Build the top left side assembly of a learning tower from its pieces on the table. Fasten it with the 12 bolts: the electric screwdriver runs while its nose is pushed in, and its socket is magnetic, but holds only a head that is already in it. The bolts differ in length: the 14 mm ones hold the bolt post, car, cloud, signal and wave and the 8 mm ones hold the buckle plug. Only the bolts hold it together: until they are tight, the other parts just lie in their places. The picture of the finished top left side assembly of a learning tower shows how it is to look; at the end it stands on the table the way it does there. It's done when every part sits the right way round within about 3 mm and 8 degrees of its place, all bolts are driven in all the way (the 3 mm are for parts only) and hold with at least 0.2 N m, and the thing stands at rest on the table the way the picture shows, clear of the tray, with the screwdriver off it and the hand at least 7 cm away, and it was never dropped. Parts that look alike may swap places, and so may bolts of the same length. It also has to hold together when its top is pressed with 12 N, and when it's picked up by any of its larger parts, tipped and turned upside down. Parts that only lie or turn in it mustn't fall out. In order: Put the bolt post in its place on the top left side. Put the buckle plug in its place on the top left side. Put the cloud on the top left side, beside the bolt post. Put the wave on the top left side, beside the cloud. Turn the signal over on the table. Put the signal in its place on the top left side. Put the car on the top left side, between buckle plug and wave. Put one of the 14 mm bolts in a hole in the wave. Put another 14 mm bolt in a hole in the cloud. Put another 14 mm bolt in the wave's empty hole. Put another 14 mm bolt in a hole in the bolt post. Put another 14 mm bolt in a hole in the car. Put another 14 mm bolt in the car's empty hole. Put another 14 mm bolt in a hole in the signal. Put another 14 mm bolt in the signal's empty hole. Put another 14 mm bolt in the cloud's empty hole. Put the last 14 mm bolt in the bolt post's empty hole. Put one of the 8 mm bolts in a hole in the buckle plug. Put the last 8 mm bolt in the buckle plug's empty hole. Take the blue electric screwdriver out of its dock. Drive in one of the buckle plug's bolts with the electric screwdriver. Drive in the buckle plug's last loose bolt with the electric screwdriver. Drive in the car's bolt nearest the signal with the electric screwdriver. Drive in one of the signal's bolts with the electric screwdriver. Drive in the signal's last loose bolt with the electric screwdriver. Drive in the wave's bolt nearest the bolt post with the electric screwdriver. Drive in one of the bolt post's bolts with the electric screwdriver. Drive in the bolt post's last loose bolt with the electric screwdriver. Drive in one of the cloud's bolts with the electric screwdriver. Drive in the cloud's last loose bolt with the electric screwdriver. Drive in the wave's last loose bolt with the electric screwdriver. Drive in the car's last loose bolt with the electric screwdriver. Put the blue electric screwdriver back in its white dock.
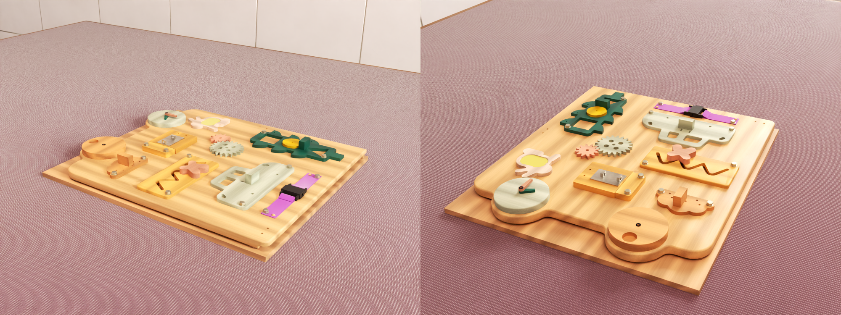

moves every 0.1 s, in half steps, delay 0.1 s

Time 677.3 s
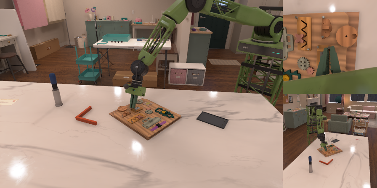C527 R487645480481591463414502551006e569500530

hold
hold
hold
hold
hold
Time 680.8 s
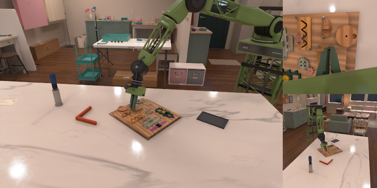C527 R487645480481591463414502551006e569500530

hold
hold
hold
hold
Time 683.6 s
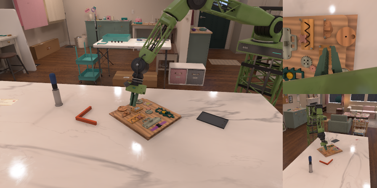C527 R488639479480591464414501552010e571493530

R549474491506508508500
R562490485511508512500
R573502483514510514500
R562508488514510510500
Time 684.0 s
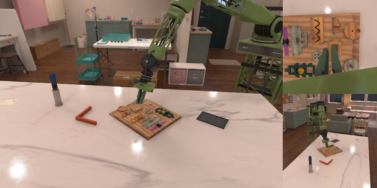C527 R501636476470591472418490557010e578482521

R535504495509506506500
R516502499505502504500
R513502498504500502500
R513504498504500502500
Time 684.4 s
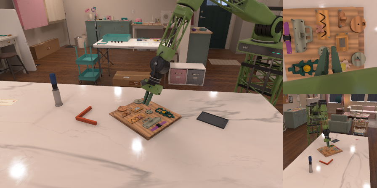C527 R506637475466591478420485559010e581480517

R513504498504502502500
R513502498504502502500
R512500497
R511500495504502502500
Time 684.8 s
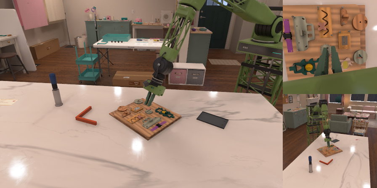C527 R509637475464591480421482559010e583479515

R511502495504502502500
R512502497506502501500
R513502501506502501500
R513502498506500501500
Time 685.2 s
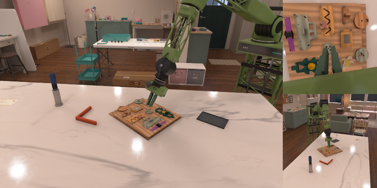C527 R512637474462591484422479559010e585479512

R512502497506500501500
R511500498506502501500
R525500495511504502500
R559500491524506508500
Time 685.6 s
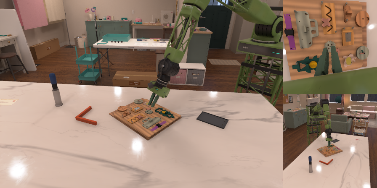C527 R515637473461591489423474559010e587478508

R588502487537508509500
R601502482543510507500
R604504483547510502500
R605502480549510498500
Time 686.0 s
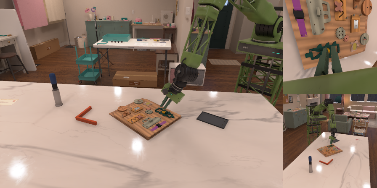C527 R535638470457588518428454553010e601477489

R605500480549512494500
R603498481547516488500
R603500481544518480500
R604502478540520470500
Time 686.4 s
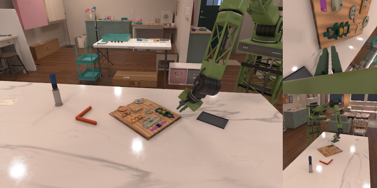C527 R557637466468580551429444542010e614484472

R607502476536524464500
R610506474531526457500
R609506472524526450500
R604504471518528444500
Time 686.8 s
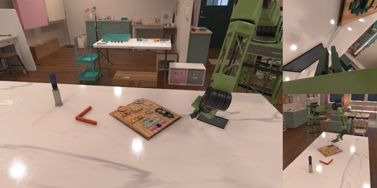C527 R581638460502570571421458544010e619496462

R596500474513528441500
R588500477508528437500
R581506481504526437500
R573514483501524441500
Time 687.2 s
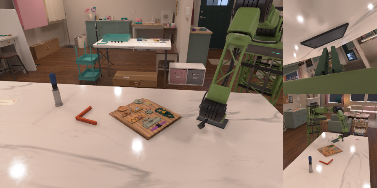C527 R601639455545555571419492558010e616509461

R558518485499522452500
R537518490499516467500
R520510494498510479500
R508506497
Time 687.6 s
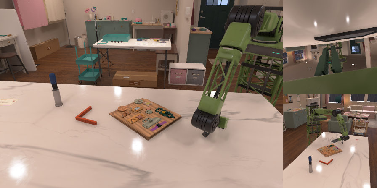C527 R610642452565541564427513567010e613521462

hold
hold
hold
hold
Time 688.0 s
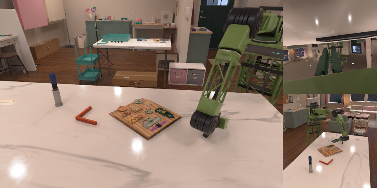C527 R610642452566541563427514567010e612522462

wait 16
R504500502
R507502507
R516506516
R524510525
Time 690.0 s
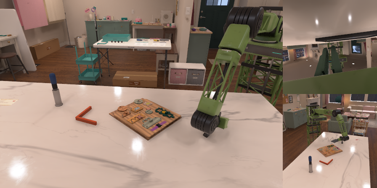C527 R612643454566541563427514567010e612521462

R530510526502498499500
R527508525
R521510520
R514510514
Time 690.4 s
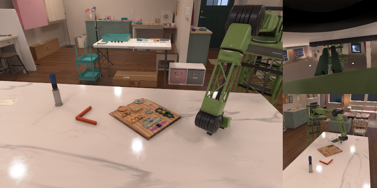C527 R618645459566540564427514567010e613519461

R509512506
R504508502
R501504502
hold
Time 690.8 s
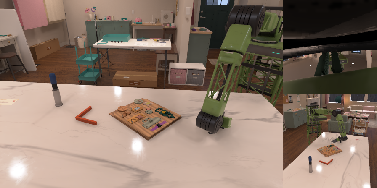C527 R619647460566540564427514567010e613520461

R500502500
R500502500500500500490
hold
hold
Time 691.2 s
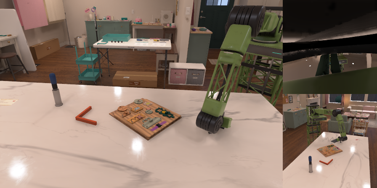C527 R619647460566540564427514567006e613520461

hold
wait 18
R500496500
R500488500
R497474499498500501500
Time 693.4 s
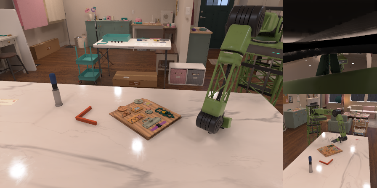C527 R619646460566540564427514567006e613519461

R494460499497502502500
R483458497492504506500
R465466495485504510500
R438480491475506517500
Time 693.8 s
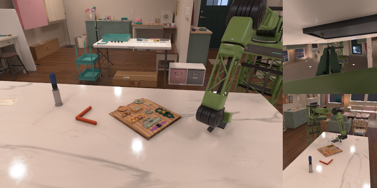C527 R616638460565545561427514567006e612508465

R416498489468510524500
R402506491464510532500
R393504492463510535500
R390500490463508535500
